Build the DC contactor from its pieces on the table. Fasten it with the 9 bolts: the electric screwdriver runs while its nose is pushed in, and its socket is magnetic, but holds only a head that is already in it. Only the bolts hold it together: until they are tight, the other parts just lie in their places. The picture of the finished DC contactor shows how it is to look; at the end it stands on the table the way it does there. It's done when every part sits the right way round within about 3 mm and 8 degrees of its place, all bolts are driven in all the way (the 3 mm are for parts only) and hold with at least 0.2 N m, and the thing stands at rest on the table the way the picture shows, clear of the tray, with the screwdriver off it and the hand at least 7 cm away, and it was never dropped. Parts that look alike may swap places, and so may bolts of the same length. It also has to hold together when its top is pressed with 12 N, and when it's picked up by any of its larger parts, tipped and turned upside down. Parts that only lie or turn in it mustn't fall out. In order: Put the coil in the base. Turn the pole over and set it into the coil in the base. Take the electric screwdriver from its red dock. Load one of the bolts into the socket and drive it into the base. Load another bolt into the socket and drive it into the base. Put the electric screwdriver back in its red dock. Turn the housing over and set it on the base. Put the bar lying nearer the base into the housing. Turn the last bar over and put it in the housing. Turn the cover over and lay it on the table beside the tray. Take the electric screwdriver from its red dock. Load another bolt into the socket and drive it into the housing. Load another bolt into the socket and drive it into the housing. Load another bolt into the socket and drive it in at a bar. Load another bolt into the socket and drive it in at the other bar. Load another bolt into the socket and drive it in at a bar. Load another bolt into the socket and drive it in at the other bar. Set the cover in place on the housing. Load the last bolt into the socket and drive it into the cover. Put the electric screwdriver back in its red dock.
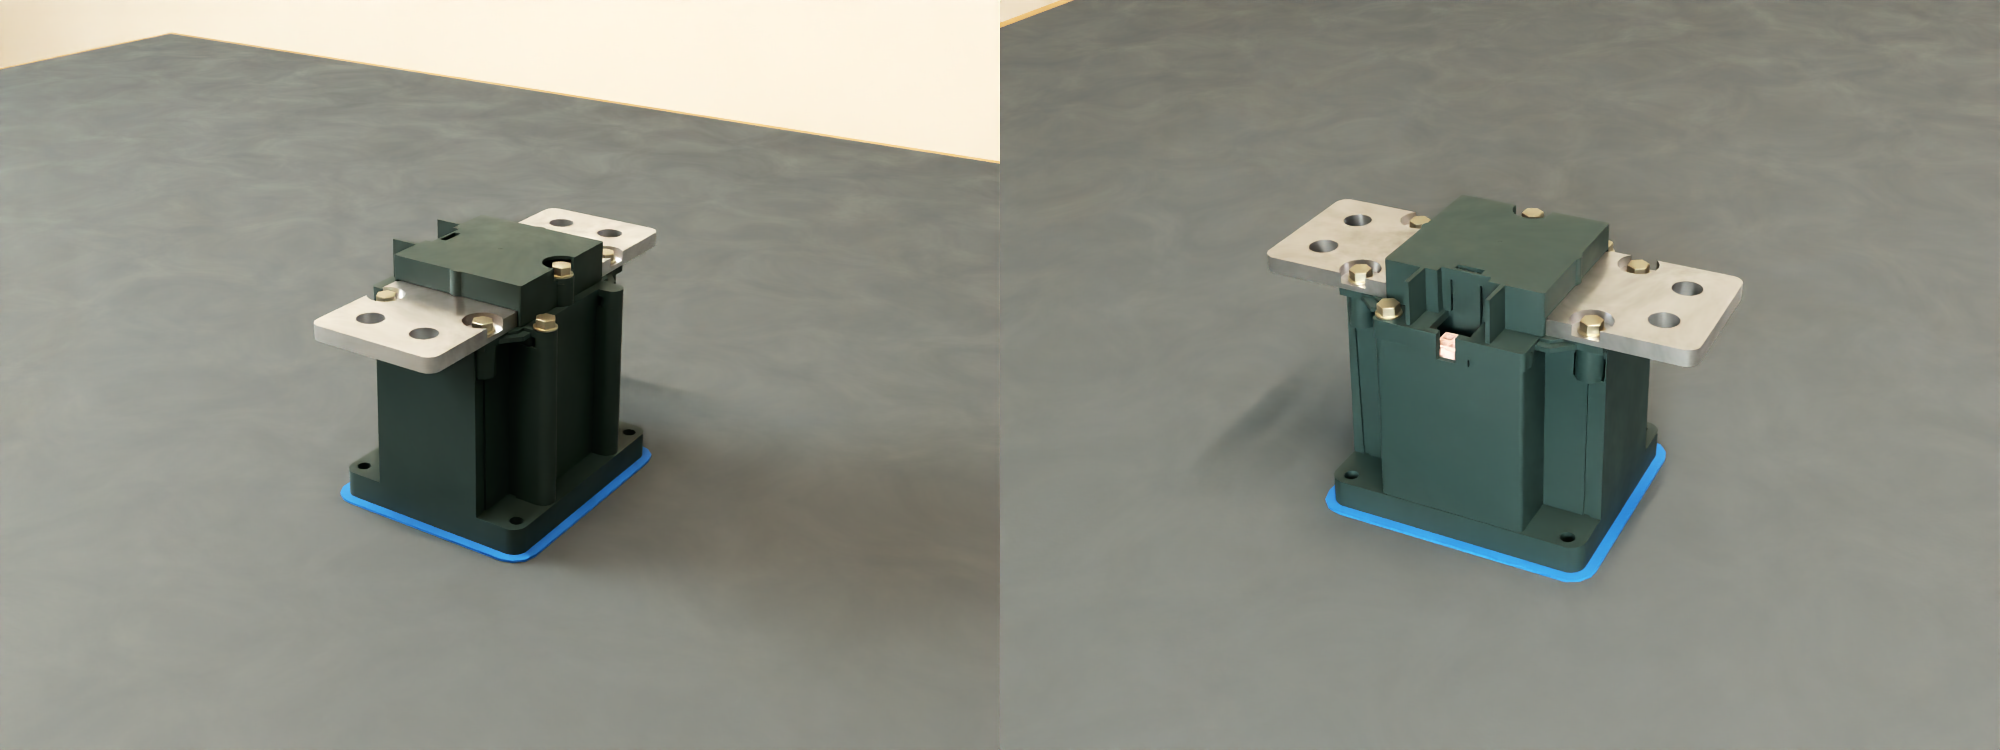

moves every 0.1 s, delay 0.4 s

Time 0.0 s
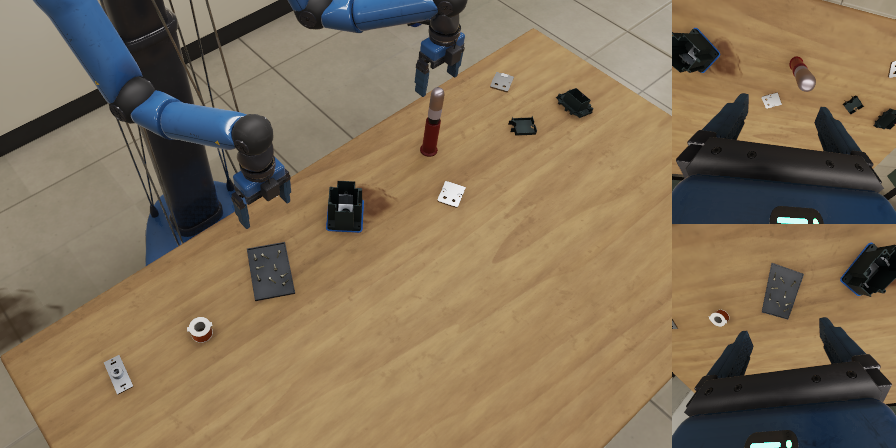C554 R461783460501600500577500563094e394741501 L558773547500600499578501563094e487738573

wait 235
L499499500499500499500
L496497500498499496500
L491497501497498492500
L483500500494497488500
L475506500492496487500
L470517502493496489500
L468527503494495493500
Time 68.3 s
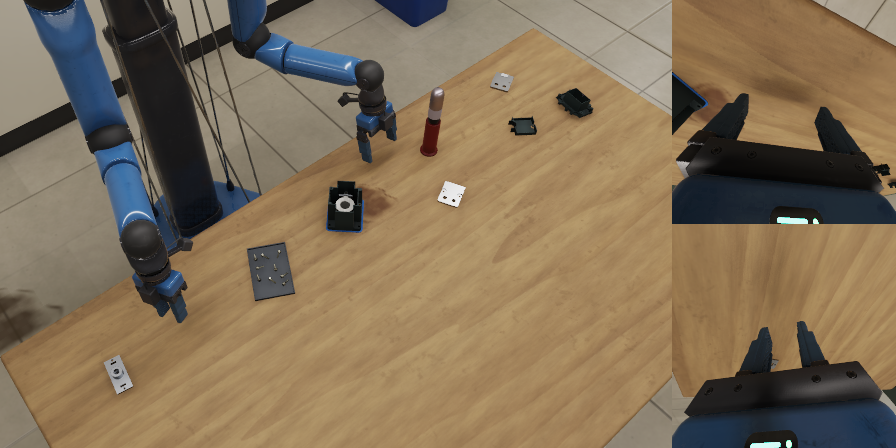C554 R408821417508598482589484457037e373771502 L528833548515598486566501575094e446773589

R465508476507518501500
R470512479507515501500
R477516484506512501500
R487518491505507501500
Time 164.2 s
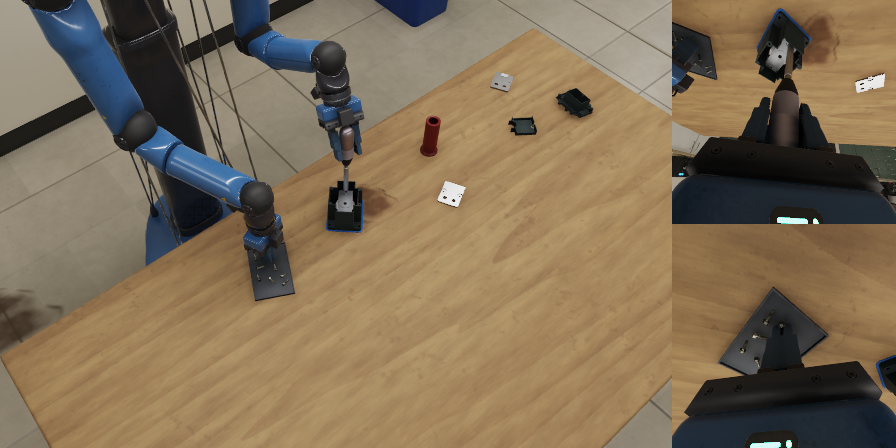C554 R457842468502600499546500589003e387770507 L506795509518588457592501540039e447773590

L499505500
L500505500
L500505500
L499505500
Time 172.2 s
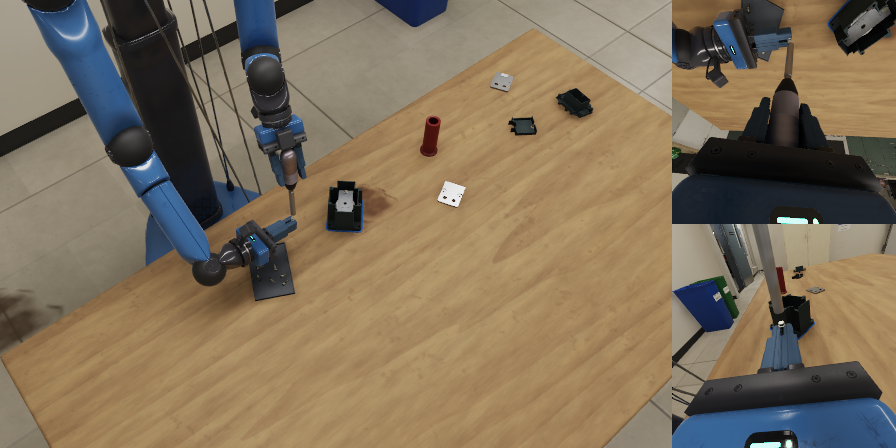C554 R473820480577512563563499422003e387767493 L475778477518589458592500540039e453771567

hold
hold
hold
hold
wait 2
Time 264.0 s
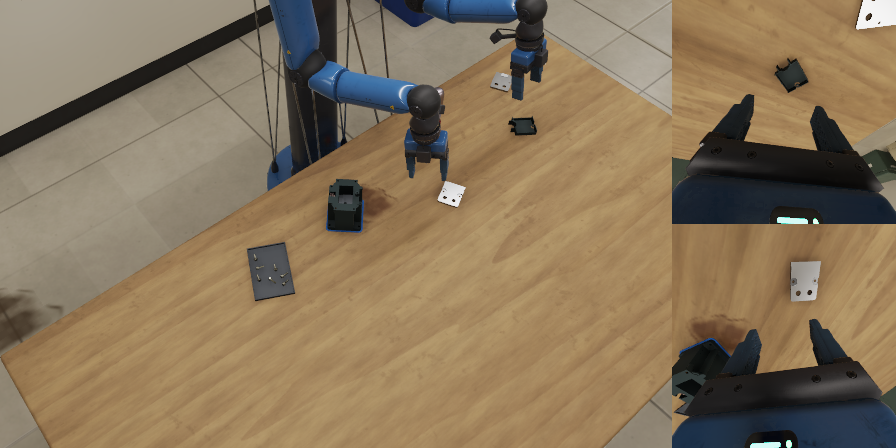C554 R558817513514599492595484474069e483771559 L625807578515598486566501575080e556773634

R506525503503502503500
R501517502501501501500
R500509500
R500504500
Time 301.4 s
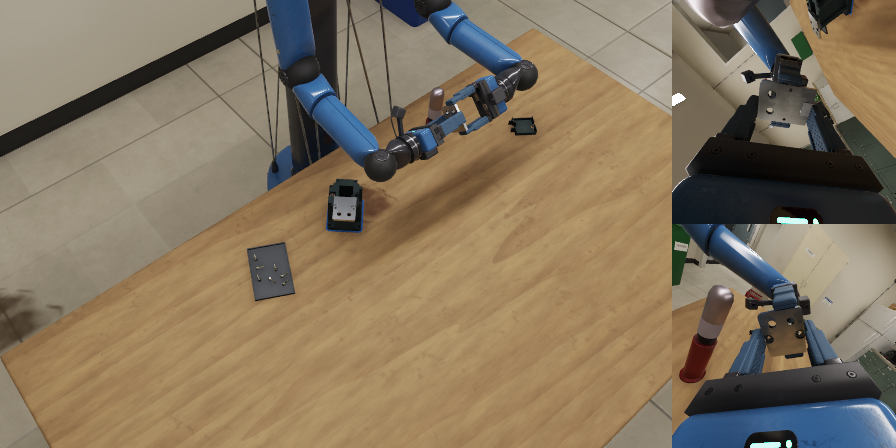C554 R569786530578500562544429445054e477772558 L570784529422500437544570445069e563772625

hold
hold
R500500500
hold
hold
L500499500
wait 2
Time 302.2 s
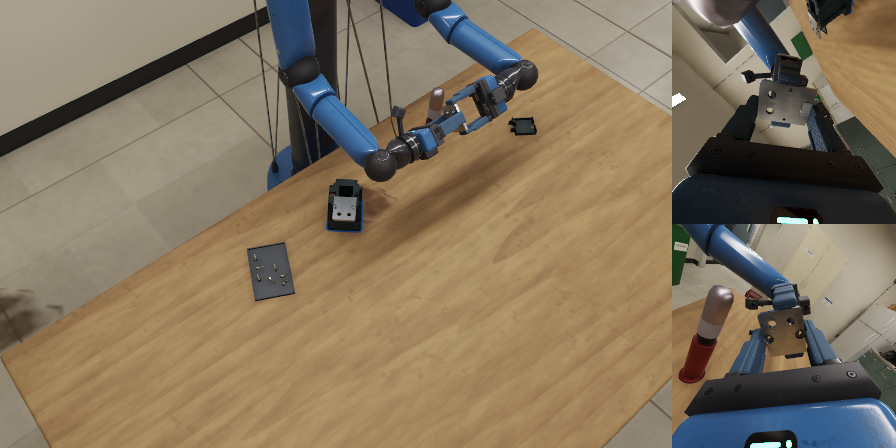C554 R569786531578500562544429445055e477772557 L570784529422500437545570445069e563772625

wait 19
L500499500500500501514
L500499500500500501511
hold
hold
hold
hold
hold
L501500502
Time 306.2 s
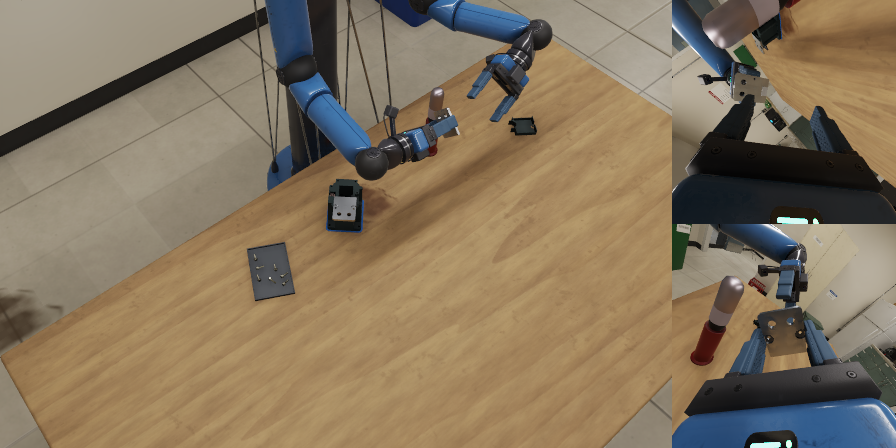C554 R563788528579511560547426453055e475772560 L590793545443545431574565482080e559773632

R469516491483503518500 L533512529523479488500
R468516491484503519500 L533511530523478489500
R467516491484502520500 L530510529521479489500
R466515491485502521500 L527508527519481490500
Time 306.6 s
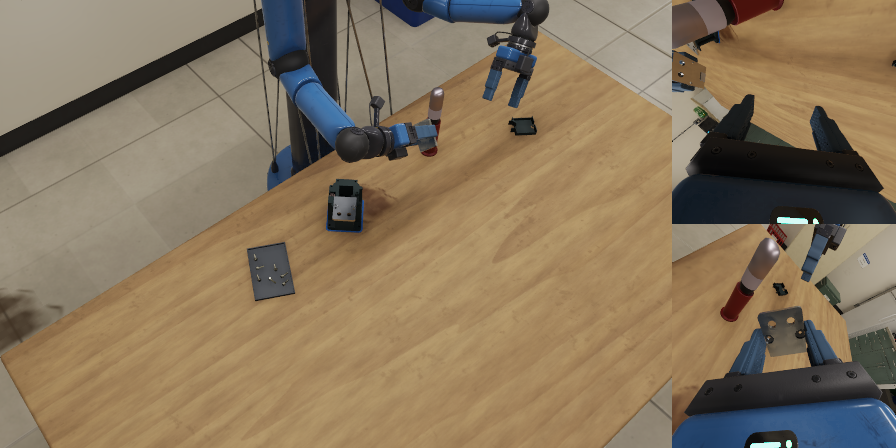C554 R550795524576545548561426473055e470773567 L604800558475578443585546525080e555773635

R464515492487502522500 L520506520514486492500
R463516492488502522500 L512504512509492495500
R462515492489502523500 L506502506505496498500
R462514492490501523500 L502500502
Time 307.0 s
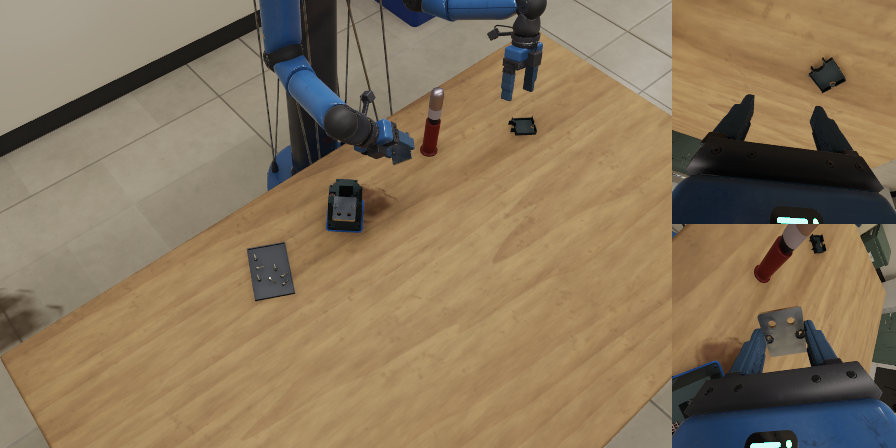C554 R536802520560575529580441487055e467773574 L618805571504595469576517563080e555773635

R465514493492501522500
R469515494493501520500
R478516496495501515500
R488516498497500509500
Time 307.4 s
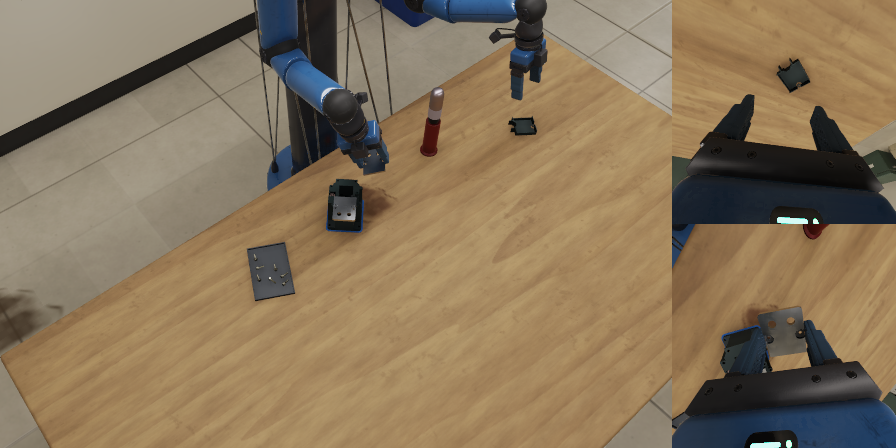C554 R520809516532594511595469493055e464772578 L625807577515598486566501575080e556773634

R495513499
R499508500
R500503500
hold
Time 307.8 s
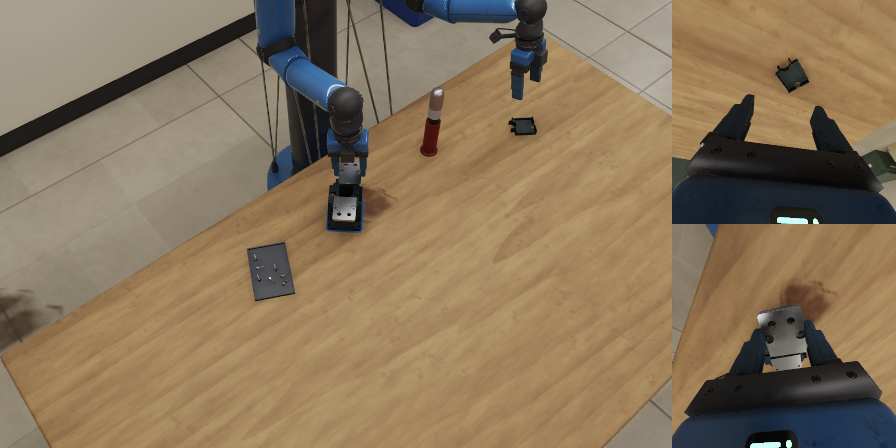C554 R506816514504600501600496493055e462772579 L625807577515598486566501575080e557773633

hold
hold
hold
hold
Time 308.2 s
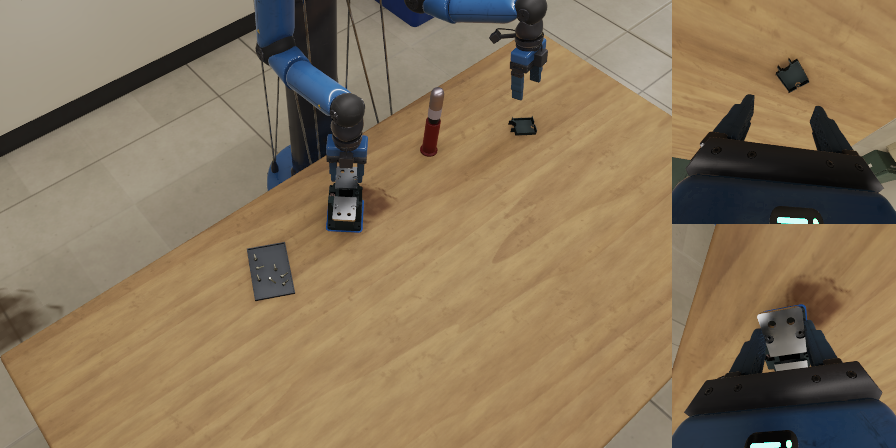C554 R505820513500600500600500493055e462772580 L625807577515598486566501575080e557773634

hold
hold
hold
R500500500
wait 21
R500500501
R500501501
R499501500
hold
R500501500
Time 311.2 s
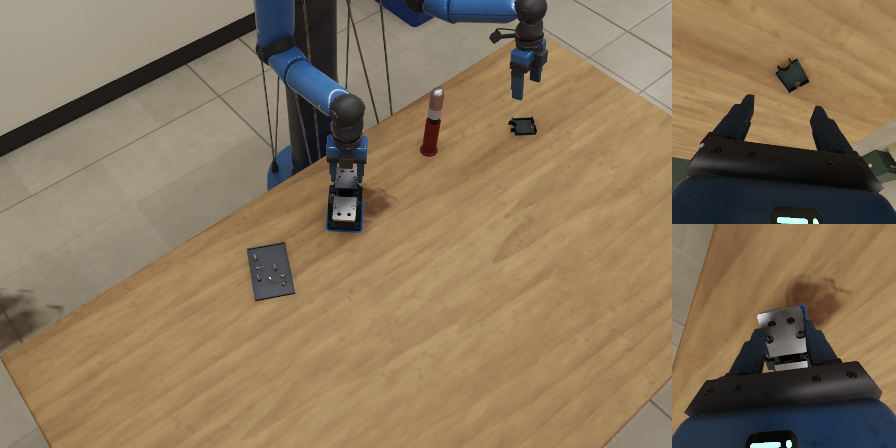C554 R505820513500600500600500493055e462772580 L625807577515598486566501575080e557773634

hold
R500501500
hold
R499500500
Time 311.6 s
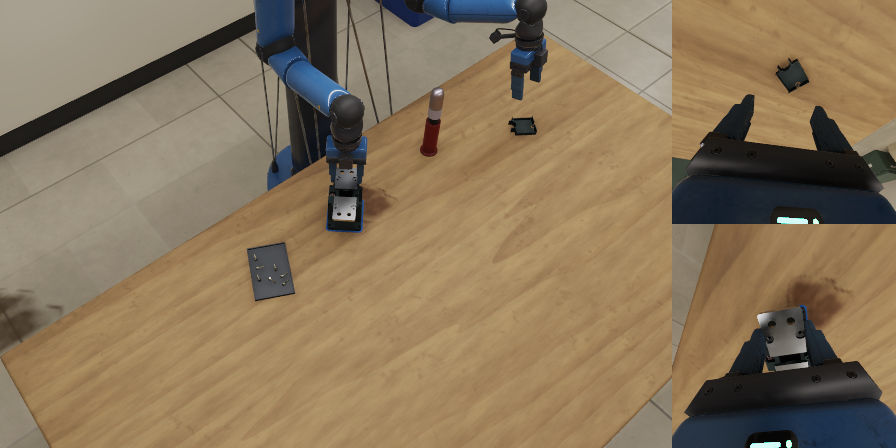C554 R505821514500600500600500493055e462772580 L625807577515598486566501575080e557773634

R499501500
hold
R499502500
hold
hold
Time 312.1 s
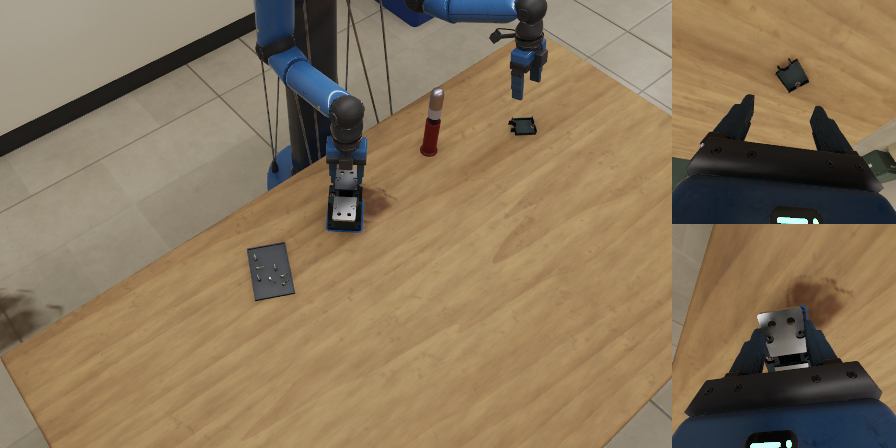C554 R505822514501600500600499494055e462772580 L625807577515598486566501575080e557773634

hold
hold
hold
hold
R499502500500500500515
R499502500500500500509
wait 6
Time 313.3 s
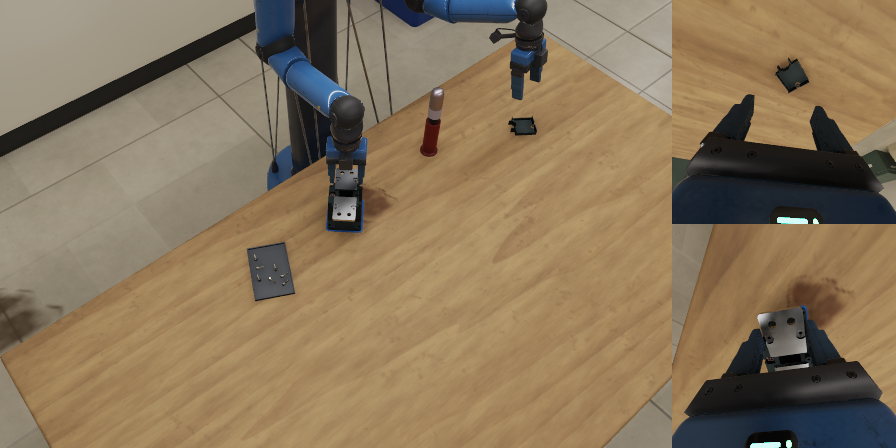C554 R505822514500600500600500494067e462772580 L625807577515598486566501575080e557773633

hold
hold
hold
hold
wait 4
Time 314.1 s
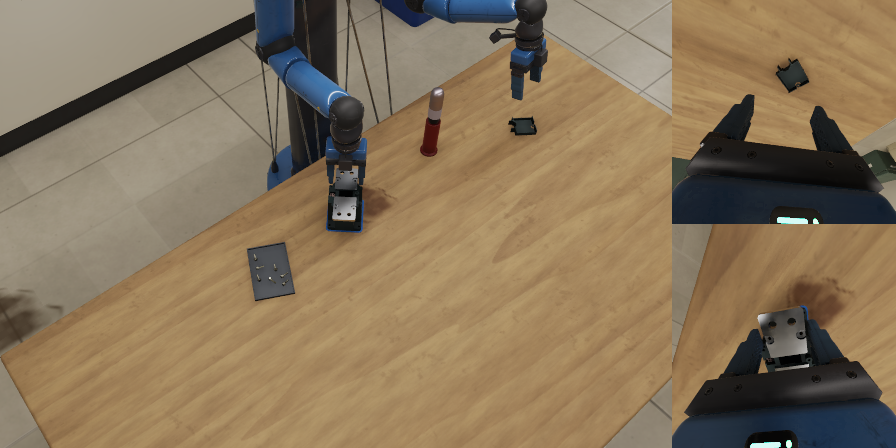C554 R505822514500600500600500494064e462772580 L625807577515598486566501575080e557773633

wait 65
R500499500 L500501500500499500497
R501497500 L500504500500497501500
R501494500500500500505 L499509500500493502504
R500488499 L500516500501487504500
R499483496500500500506 L500523500501483505500
R498481488499498499500 L500527500501479506500
R496482478498496498507 L500529501502477507500
R494486466496493498500 L500530500502476506500
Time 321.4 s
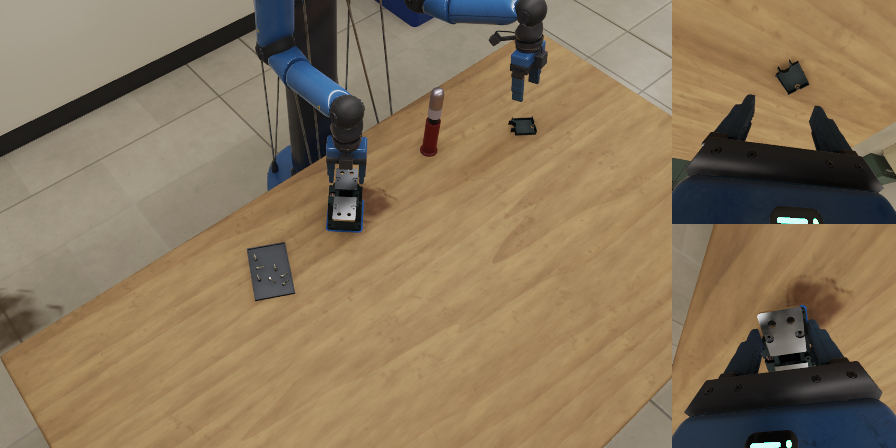C554 R505821513500600500600499494064e462772580 L625809577514598487561502579073e557773633

R492491456495491498504 L499530500502476506503
R491494452494489498500 L498526500503479505500
R490494451494488498500 L498522500503482504500
R490494451494487499500 L498515500501488503500
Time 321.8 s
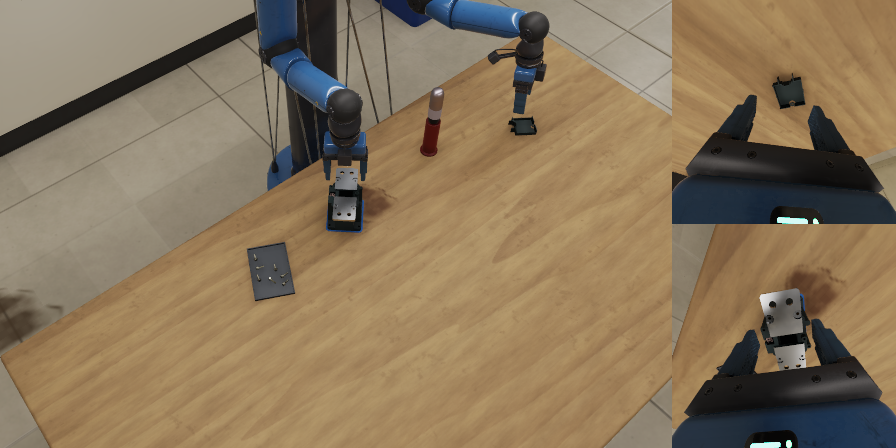C554 R504813508502600498600498497074e464773577 L625821577508599493534504594074e559773632

R490493451494486500500 L498508500501494502495
R490494452494485500500 L499503500501497500500
R490495453494485501505
R491495457495486502500 L500500500499500500505
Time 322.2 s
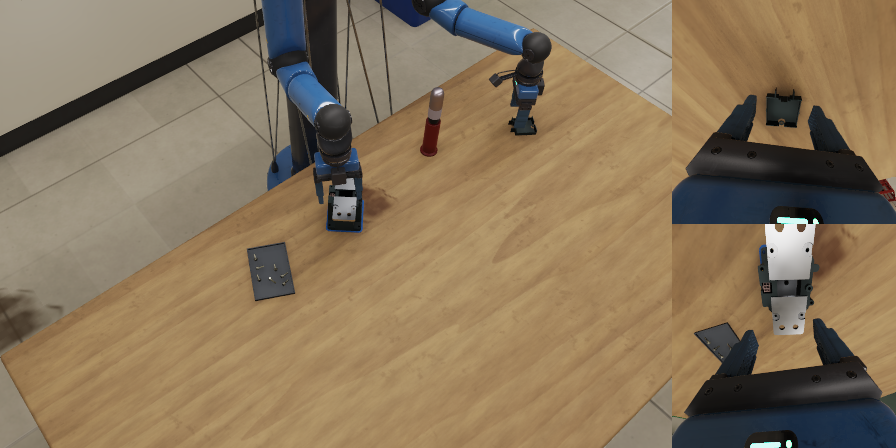C554 R500810487507599491599494513078e470773565 L624833577501600499501501600077e562772629

R493495464496488501500
R495497475498491501500
R497499485498495501497
hold
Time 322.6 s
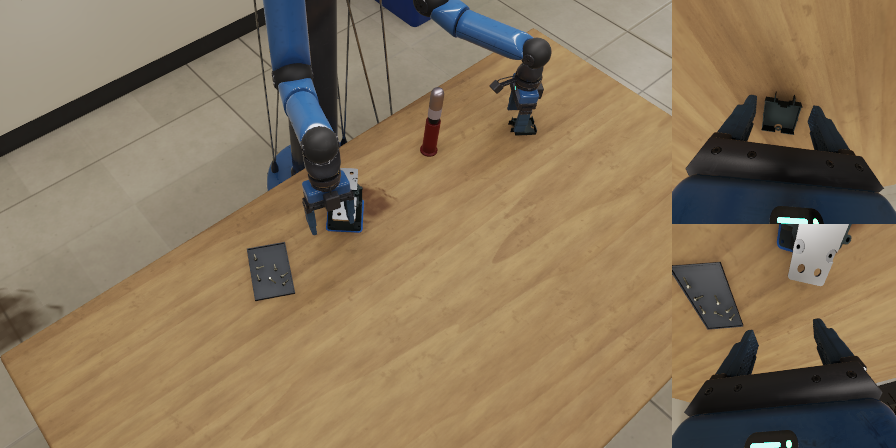C554 R495807466510598484593497536078e473771550 L624835577500600500495500600072e562772628

L500499501
R500499501500500500500
R500500500
hold
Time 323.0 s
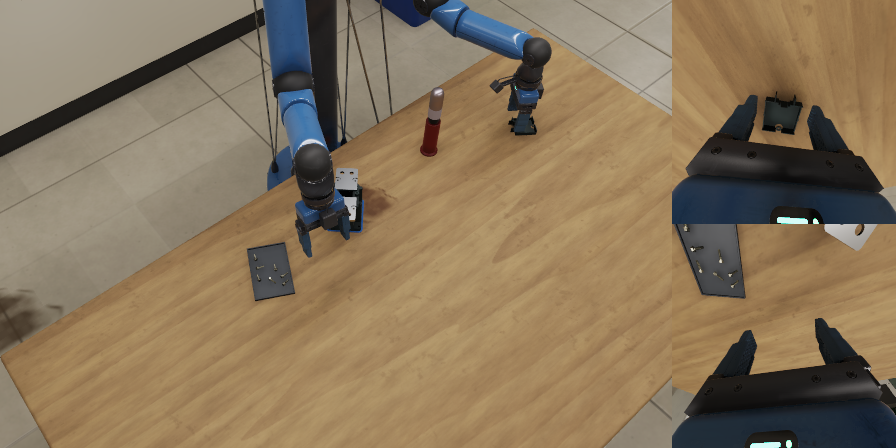C554 R493806454511598482587500549083e474769541 L624835577500600499495501600072e562772629

hold
hold
hold
hold
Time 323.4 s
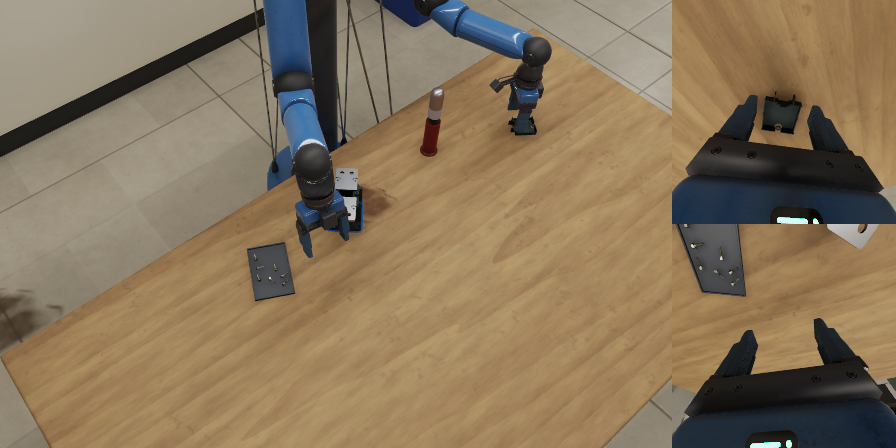C554 R493806454510598482587500549080e474769541 L624835577500600499495501600072e562772629

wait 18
L500502500
L499505500
L499508500
L500510501
L500510501
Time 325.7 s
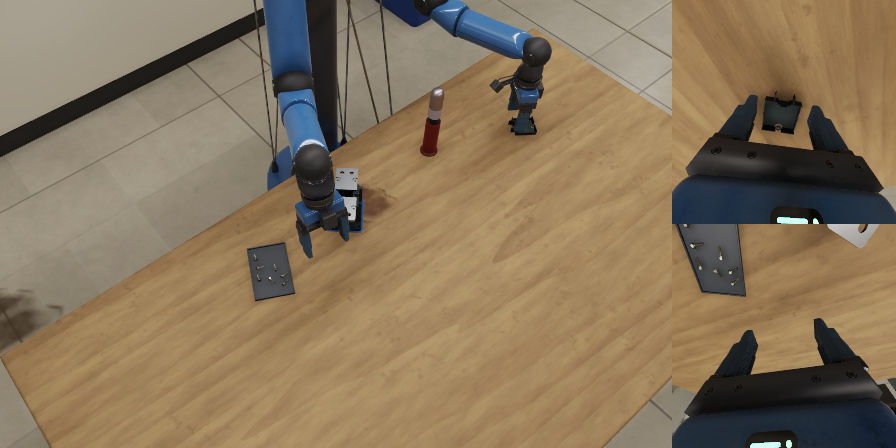C554 R493806453510598482587500549080e474769541 L624835577500600499495501600072e562772629

L499511501
L500509500
L501505500
L501503500
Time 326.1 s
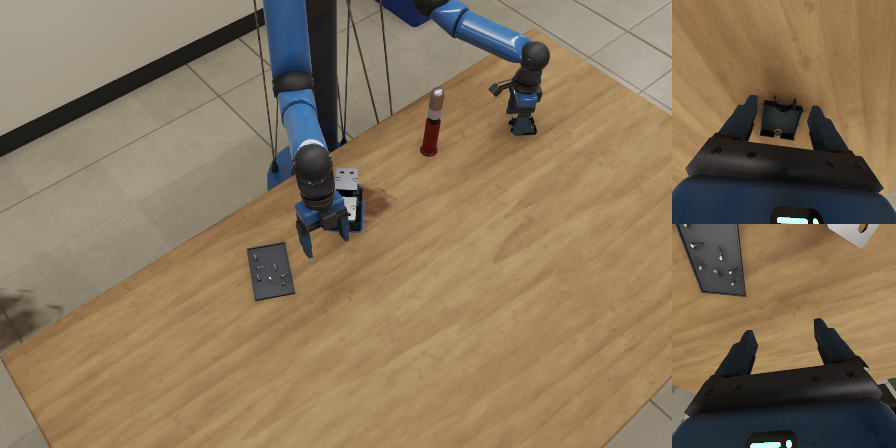C554 R493806453510598482587500549080e474769541 L624839577500600499495501600072e563772628

L500502500
L500501500
hold
L500500500500500500460
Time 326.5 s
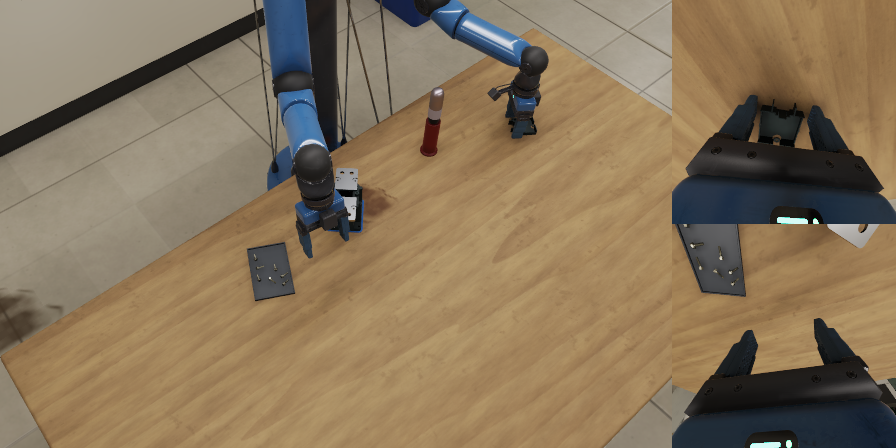C554 R493806453510598482587500549080e474769541 L624843577500600499495501600072e563772628

L500500500500500500460
L500499500500500500460
L500499500500500500460
L500500500500500500490
L500500500500500500490
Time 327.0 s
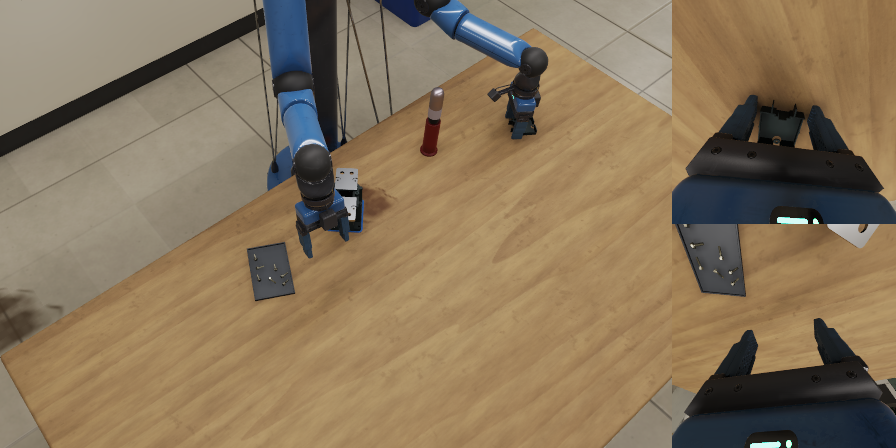C554 R493806453510598482587500549080e474769541 L624843577500600499495501600072e563772628

L500499500500500500490
hold
L500500500
hold
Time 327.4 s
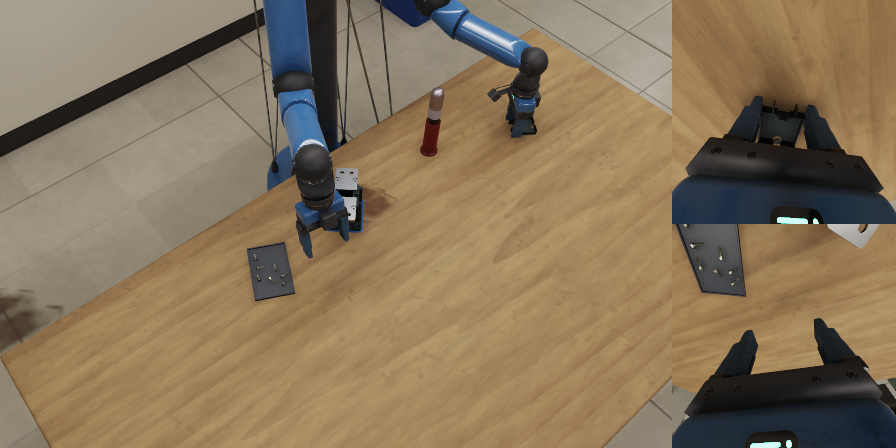C554 R493806453510598482587500549080e474769541 L624843577500600499495501600058e563772628

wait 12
R500499500500500500503
R503499503500499499500 L500498500
R507498507500498496500 L500496500
R515495515500496492500 L500490500
R523492523500494489493 L499483500
R529491529500493487500 L497478498498498501500
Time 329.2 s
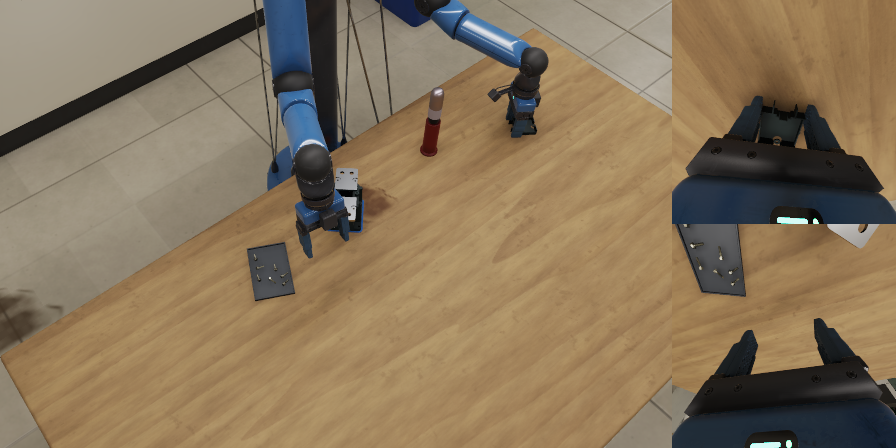C554 R493806453510598482587500549080e474769541 L624843577500600499495501600058e563772628

R532489533501491485492 L494476495496495503500
R534488535503490484500 L491479491493491506500
R535487535504490483500 L488483487489488509500
R534486535504490484500 L486485484487486511500
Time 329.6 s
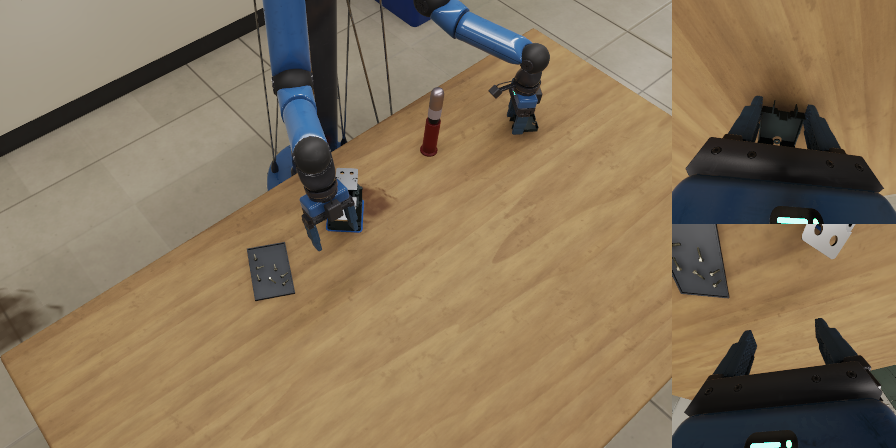C554 R500804460522596483584491554083e473770546 L624839577500600499495501600058e563772628

R534486536505489484500 L485485482487484513500
R534487536506488484500 L484485482487484515500
R534488536507487484503 L483485482487485516500
R533488537508486485500 L482486481489486517500
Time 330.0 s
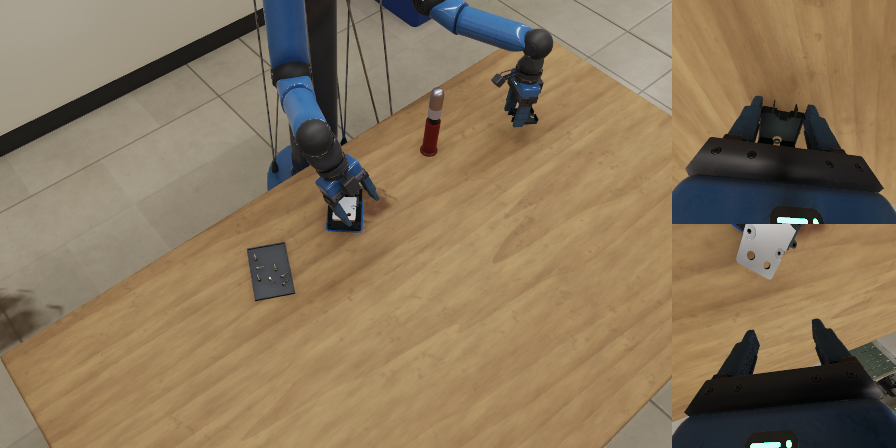C554 R514799475546588490570470564075e472772555 L620829573492599487481511598058e561772630

R533488537509486485500 L483486482490487518500
R532487537510486486500 L484486483491488520500
R531487538511485486495 L484485483492489521500
R531487538512484486500 L484483483493490521500
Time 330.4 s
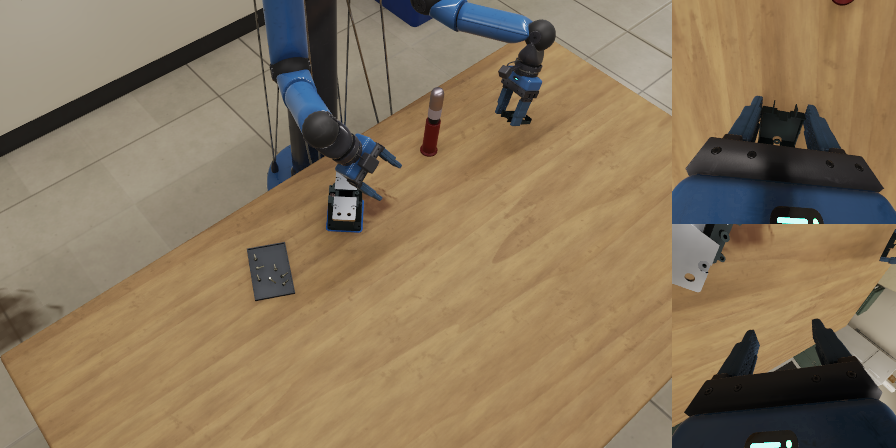C554 R530793491566575507549450572075e471773560 L613823565477591465455522586058e561773631

R530487537513484487500 L484483484493491522500
R528490533511486489500 L484483484494492523500
R526494529509489492500 L485484484496493524500
R522498523506493495500 L485484484497495524500
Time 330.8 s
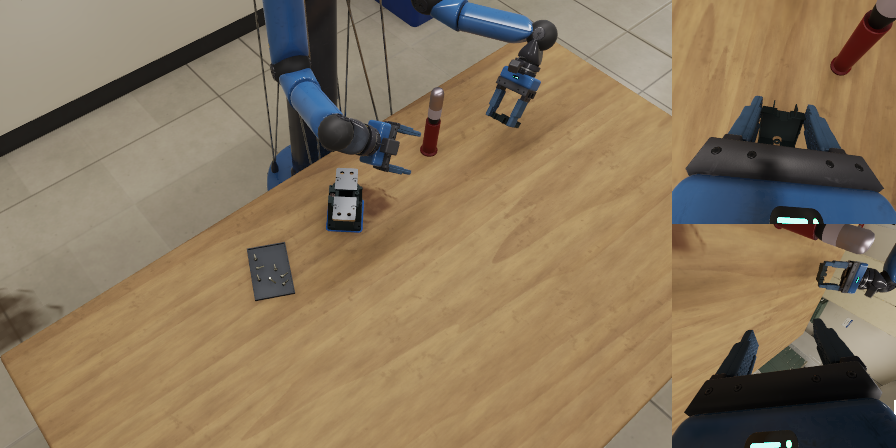C554 R544788508576557533520432571078e472773561 L605816557460575447433516573058e561772631

R518502516503497497500 L485484485497496524500
R513503510 L485484487498497524500
R508502506 L486484488499498524500
R503501503 L486484488500499525500
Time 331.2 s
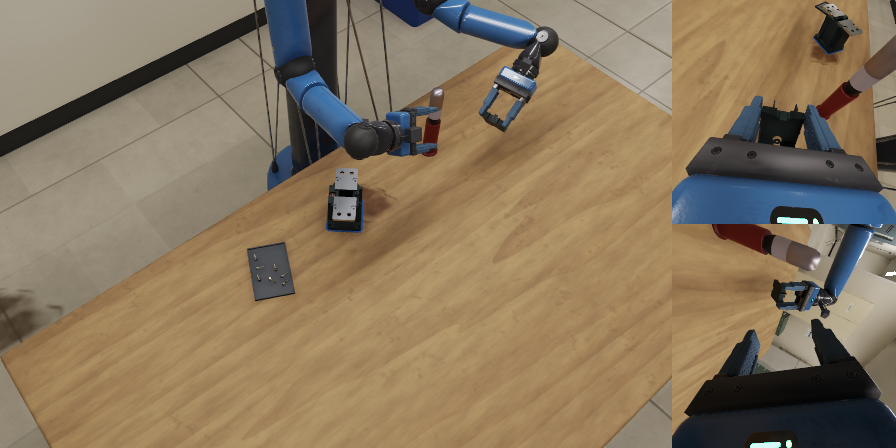C554 R556784523574537556494420560073e475772559 L598809550445553436422495563058e563772630

L486485488500500525500
L487485488501501524500
L487485489502502525500
R500500500 L488485489502503525500
